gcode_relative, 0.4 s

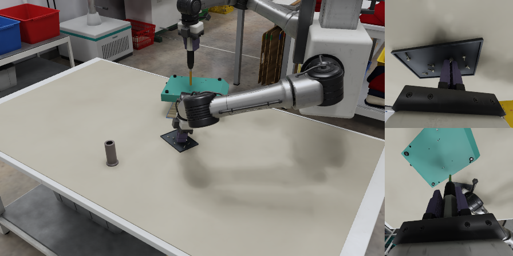R 524 -182 352, -4 -10 -99, -92 38 0, 28. L 530 28 21, 17 10 -98, -46 89 1, 2. Base. Camera 228 1299 899, 17 -83 -53, -98 -19 -1

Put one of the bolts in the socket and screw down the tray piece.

T1 G91 G1 X0.0 Y0.0 Z0.0 A0.0 B0.0 C0.0 S0.1
T2 G91 G1 X0.4 Y-0.1 Z-1.6 A0.0 B0.0 C0.0 S12.5
